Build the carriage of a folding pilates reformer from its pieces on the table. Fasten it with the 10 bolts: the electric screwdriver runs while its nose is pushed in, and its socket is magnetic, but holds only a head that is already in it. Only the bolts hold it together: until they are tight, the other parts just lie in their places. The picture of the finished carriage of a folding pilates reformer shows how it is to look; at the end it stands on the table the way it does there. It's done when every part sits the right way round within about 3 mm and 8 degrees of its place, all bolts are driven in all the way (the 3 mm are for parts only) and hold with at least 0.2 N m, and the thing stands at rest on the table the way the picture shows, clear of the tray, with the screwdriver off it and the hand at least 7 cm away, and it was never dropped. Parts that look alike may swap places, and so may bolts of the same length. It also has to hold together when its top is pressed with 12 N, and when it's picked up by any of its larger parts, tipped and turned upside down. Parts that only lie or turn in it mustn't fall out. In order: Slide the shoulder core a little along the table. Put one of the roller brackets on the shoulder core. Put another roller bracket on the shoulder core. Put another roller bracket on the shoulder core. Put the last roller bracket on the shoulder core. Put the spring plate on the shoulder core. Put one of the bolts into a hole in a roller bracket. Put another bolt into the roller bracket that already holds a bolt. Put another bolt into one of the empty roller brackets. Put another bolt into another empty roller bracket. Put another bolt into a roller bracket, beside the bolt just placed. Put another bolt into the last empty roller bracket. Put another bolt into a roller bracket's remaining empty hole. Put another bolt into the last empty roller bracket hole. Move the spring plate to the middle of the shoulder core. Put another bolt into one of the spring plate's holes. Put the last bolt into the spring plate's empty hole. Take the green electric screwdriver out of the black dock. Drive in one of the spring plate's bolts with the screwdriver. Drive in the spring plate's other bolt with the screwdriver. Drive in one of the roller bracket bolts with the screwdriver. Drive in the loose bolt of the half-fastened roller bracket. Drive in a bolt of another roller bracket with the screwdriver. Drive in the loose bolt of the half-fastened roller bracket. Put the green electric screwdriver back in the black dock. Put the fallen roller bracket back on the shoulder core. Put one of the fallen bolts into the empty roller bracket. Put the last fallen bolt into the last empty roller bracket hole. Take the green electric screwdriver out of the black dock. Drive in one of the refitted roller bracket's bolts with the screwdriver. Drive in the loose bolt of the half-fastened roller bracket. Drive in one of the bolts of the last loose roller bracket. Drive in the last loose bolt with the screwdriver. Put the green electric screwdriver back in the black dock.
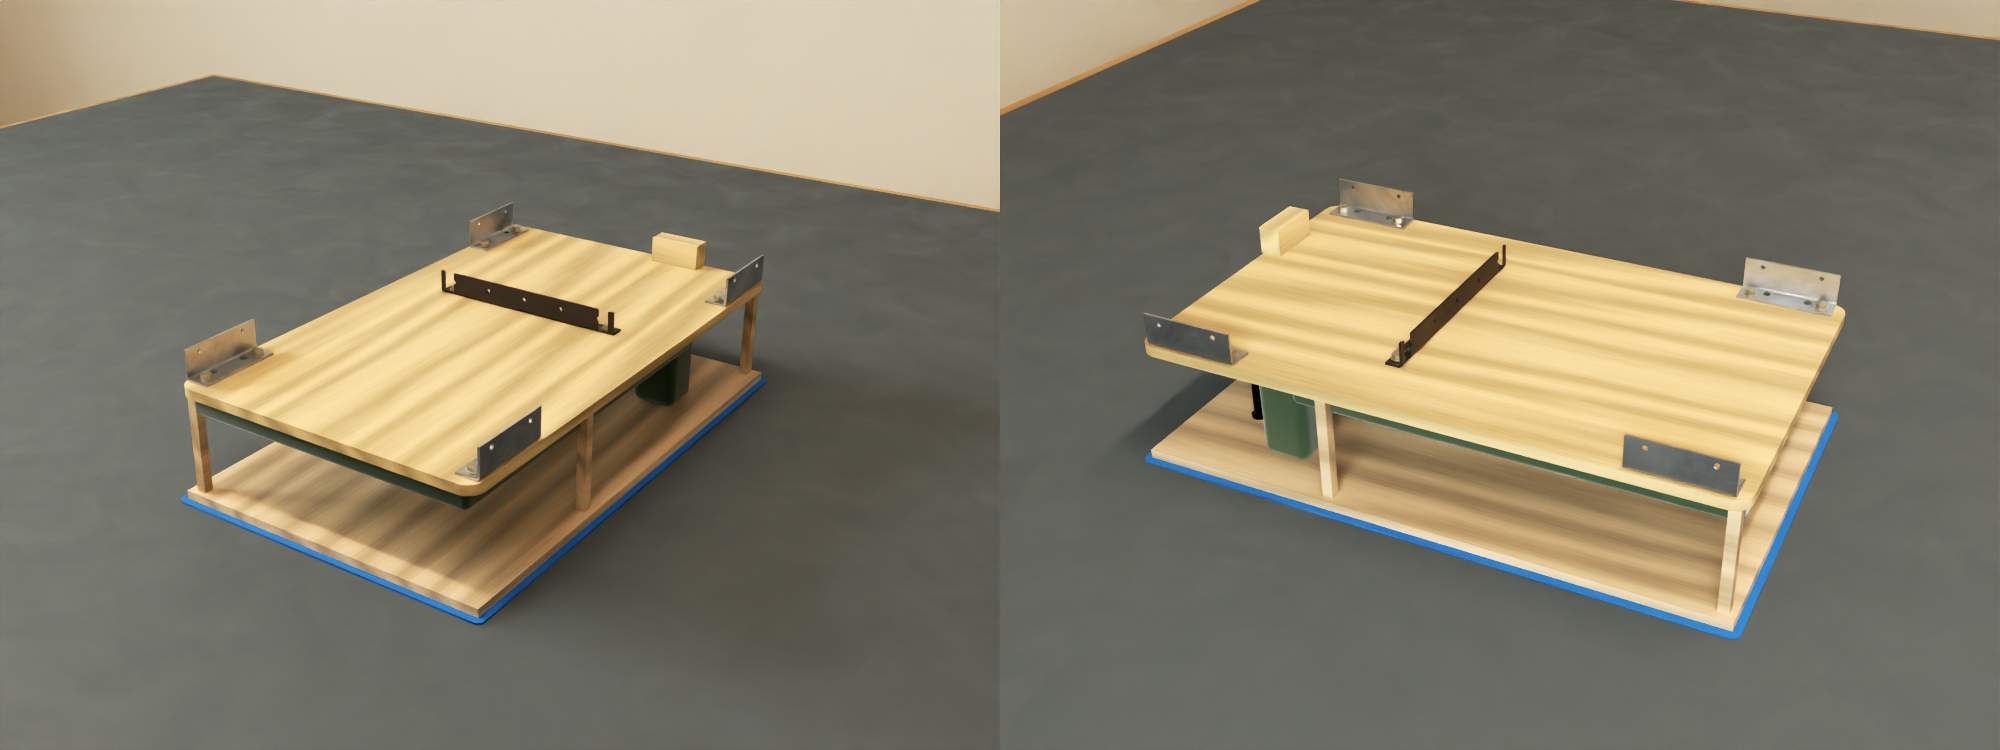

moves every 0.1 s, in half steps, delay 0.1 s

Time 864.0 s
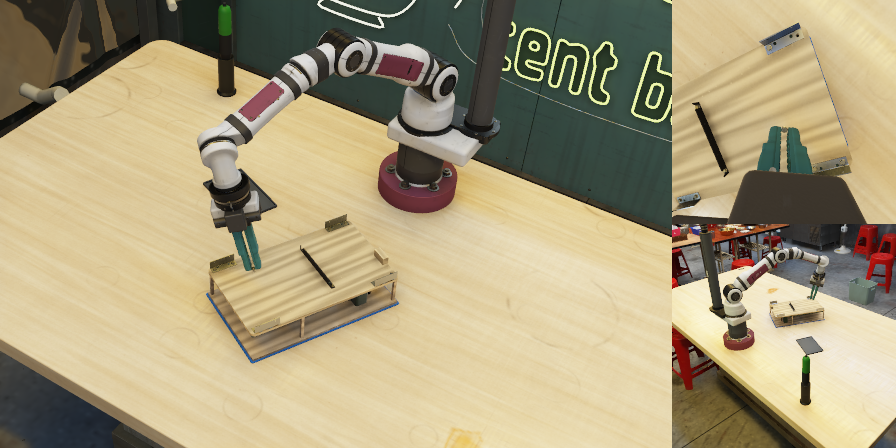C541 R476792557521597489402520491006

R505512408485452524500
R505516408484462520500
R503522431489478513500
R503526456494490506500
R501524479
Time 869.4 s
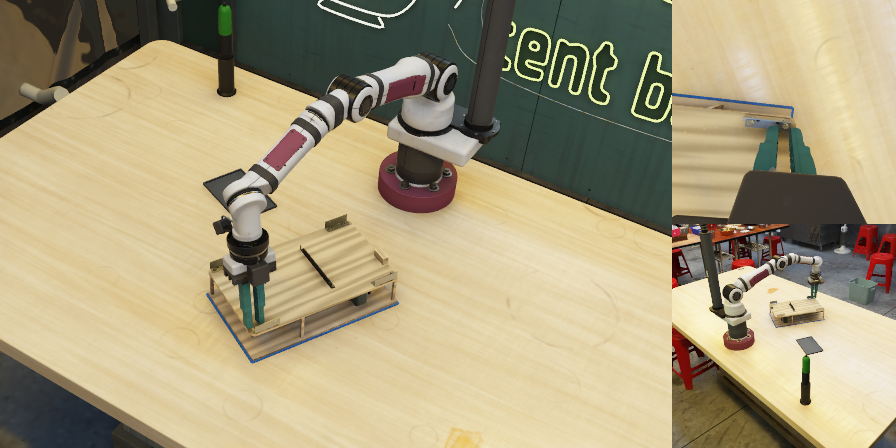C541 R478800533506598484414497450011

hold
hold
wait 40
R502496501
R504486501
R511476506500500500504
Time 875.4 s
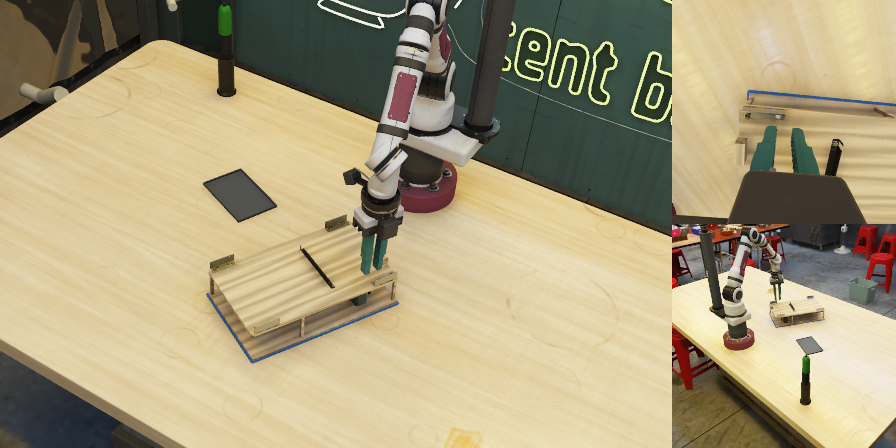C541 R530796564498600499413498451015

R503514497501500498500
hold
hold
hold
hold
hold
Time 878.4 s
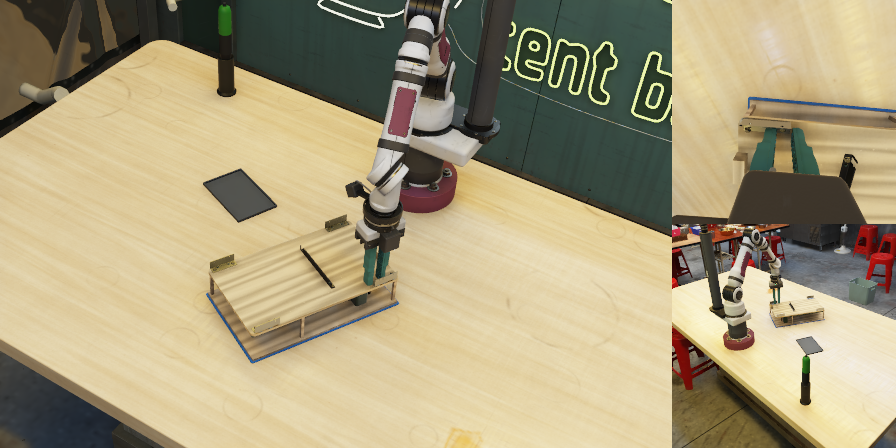C541 R532802563499600500413499452015

hold
hold
hold
hold
hold
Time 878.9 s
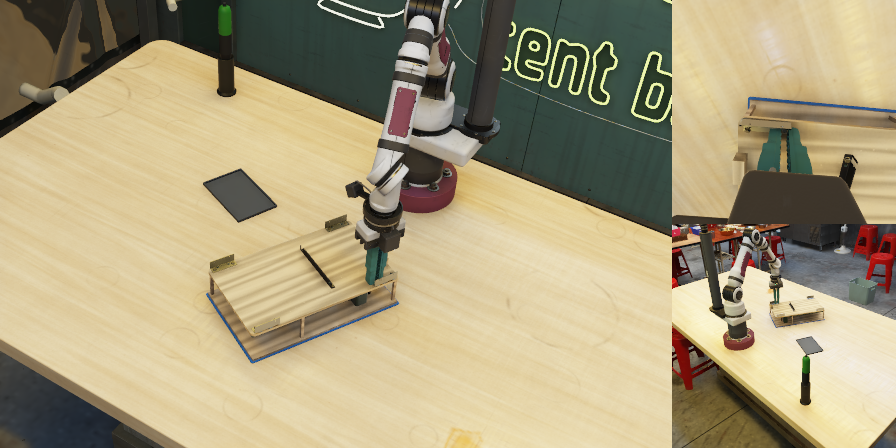C541 R532802563499600500413499452006

hold
hold
hold
hold
hold
hold
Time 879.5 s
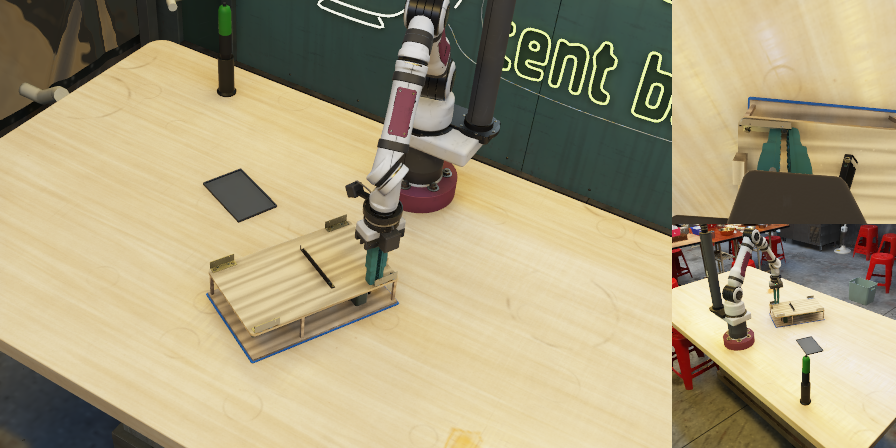C541 R532802563499600500413499452006

hold
hold
hold
hold
hold
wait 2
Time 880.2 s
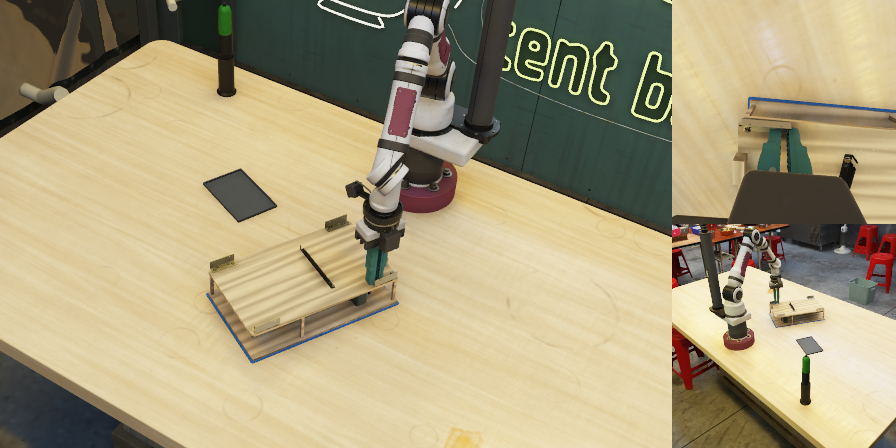C541 R532802563499600500413499452006

hold
hold
hold
R500500500498500499500
R500500500491500495500
R500502500486502491500
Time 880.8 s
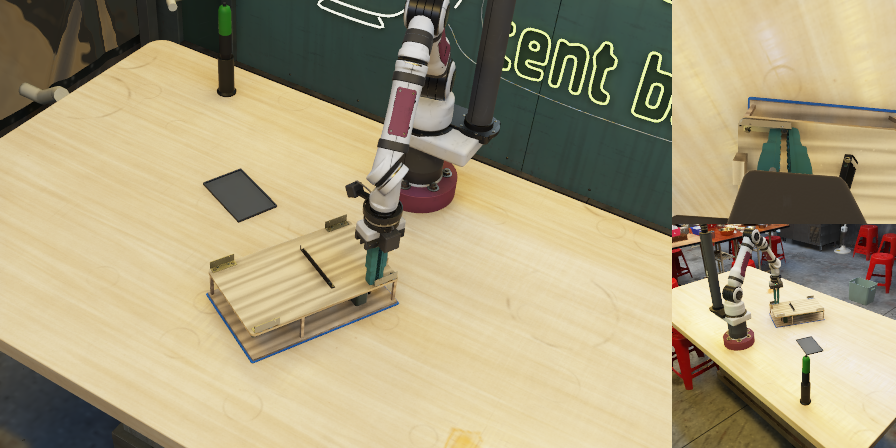C541 R532802563499600499413499452006

R500502500487502489500
R500502500487502489500
R500502500486502491500
R500502500488502492500
R499502502493500495500
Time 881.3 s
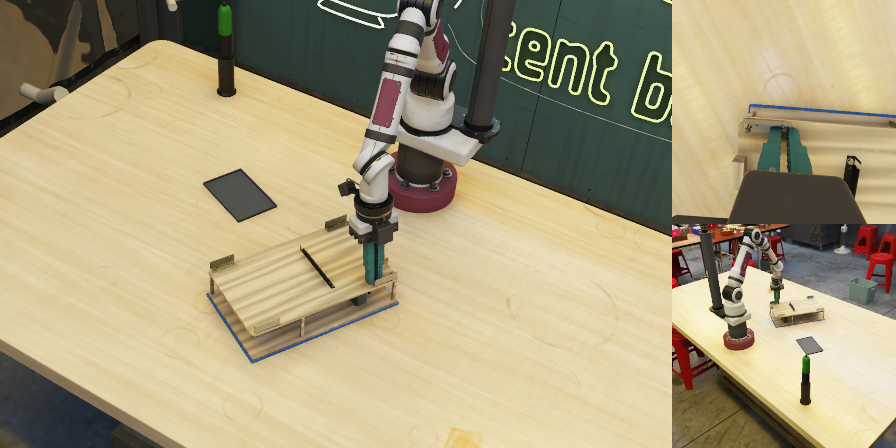C541 R531802564508599486412501453006

hold
R500502500
hold
hold
hold
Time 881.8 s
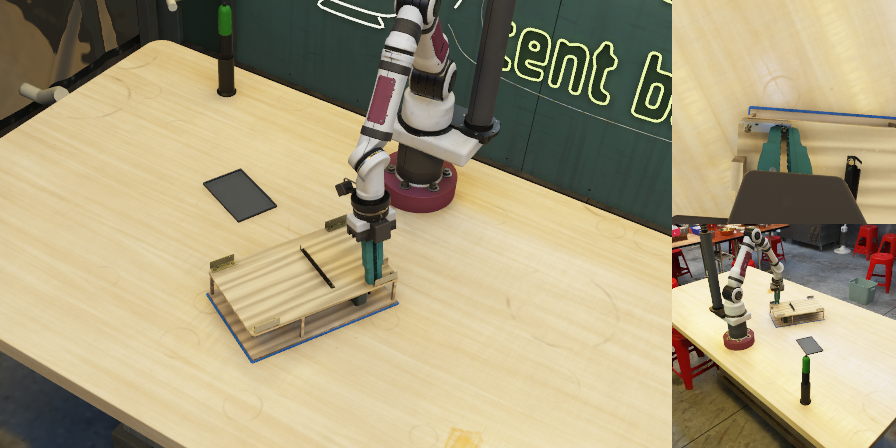C541 R531802564510598483412501453006

hold
hold
R500502500500500500515
R500502500500500500505
hold
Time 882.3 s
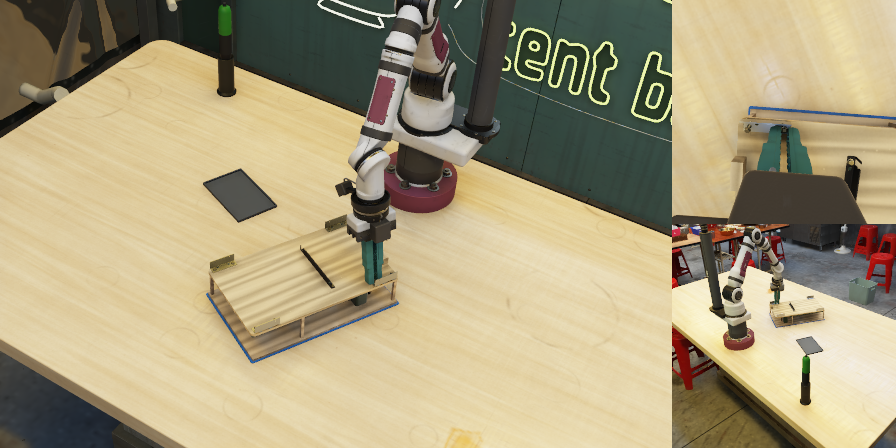C541 R531802564510598483412501453011

hold
hold
hold
hold
R502500501
R501496503
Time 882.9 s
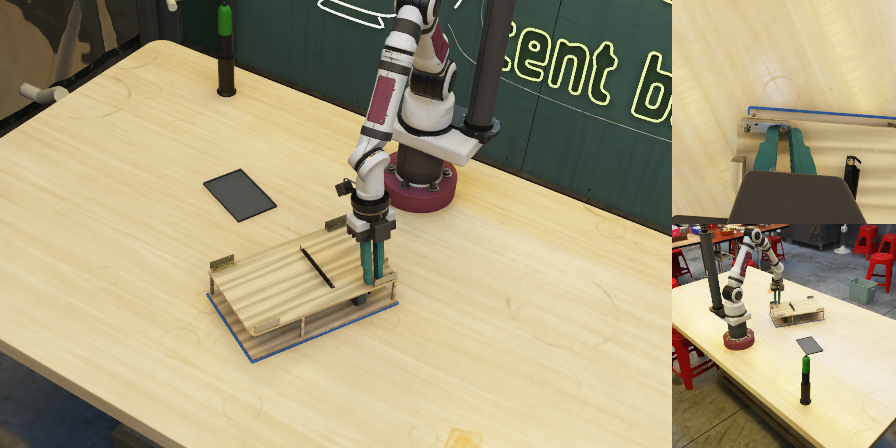C541 R531802564510598483412501453011

R499492502
R497490503
R497488503
R498490506
R499494504
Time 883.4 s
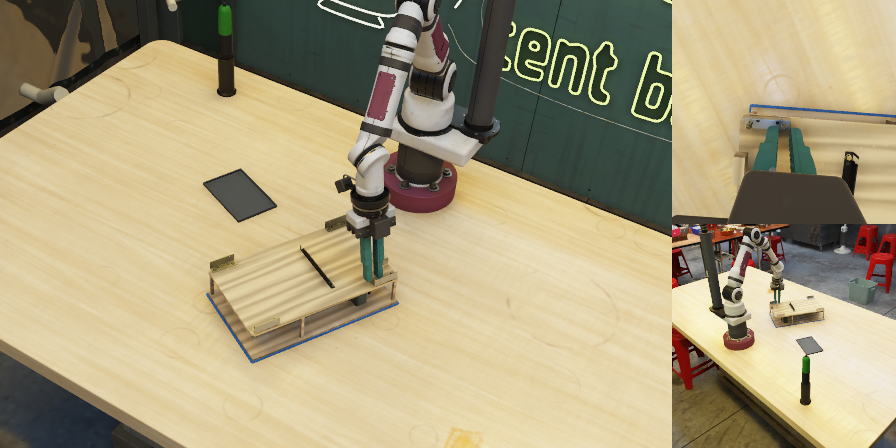C541 R531800564510598483412501453011

hold
hold
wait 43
R500498500
R496490501499502502500
R489482502497504503539
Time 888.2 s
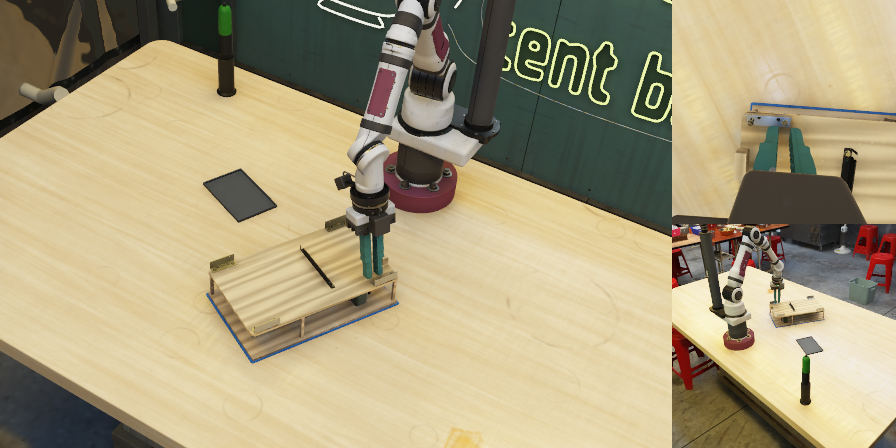C541 R531799565510598483412501453011

R466474511495510502500
R442468520493518502500
R422466528492526504500
R412468535492532504500
R407472541492534504500
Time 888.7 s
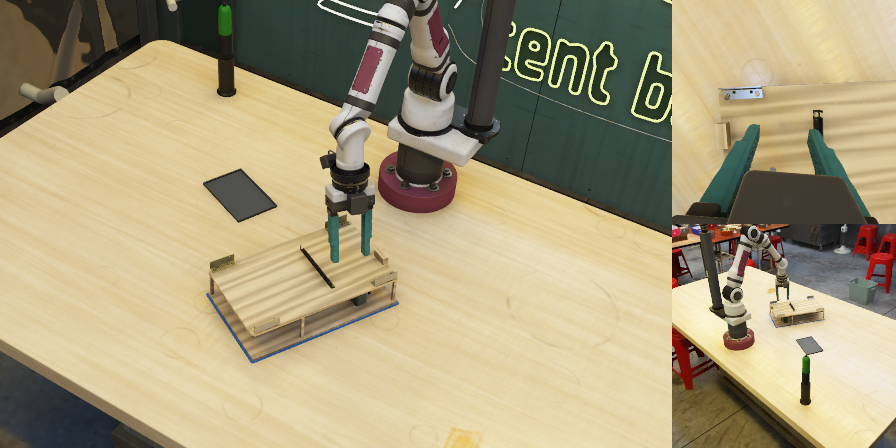C541 R518792570505597476406496467050

R408474544492534504500
R411476549492536504500
R412478556494538504500
R415482561494538504500
R417486566494538504500
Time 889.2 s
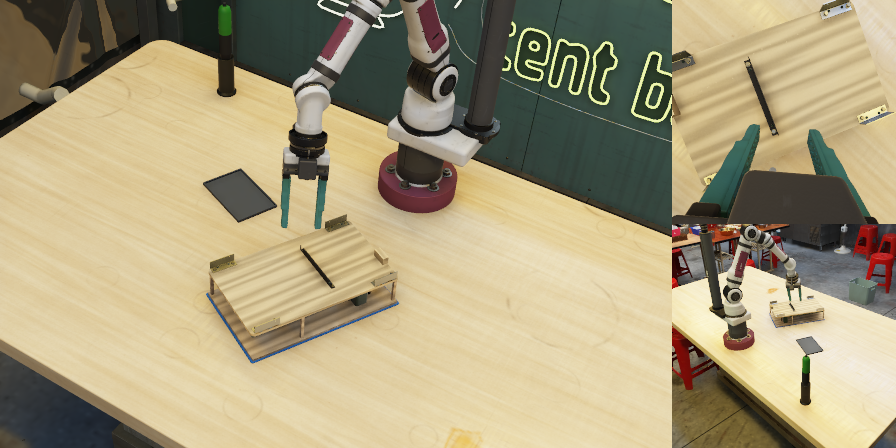C541 R495785583494595469400493499050

R420488570495538502500
R424488573495538502500
R426490578495536502500
R431494582495536502500
R434494585497536503500
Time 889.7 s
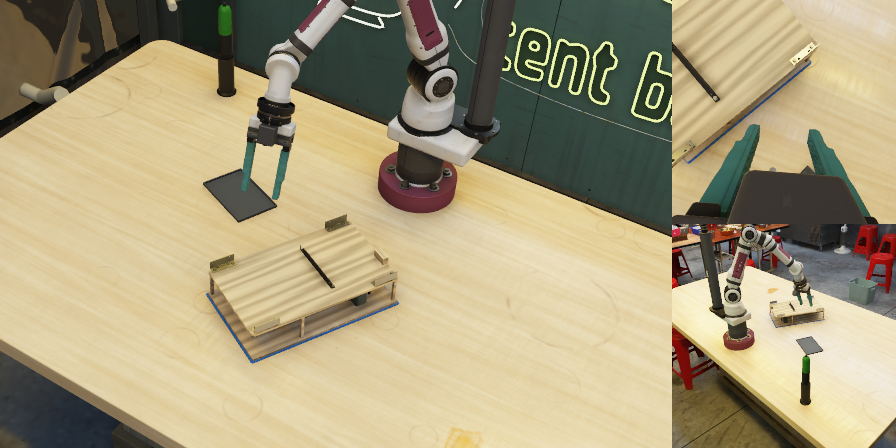C541 R476782602483592466405494531050

R437494588497538503500
R440496591497538503500
R444498593497536503500
R450498595497534503500
R457500597497536503500
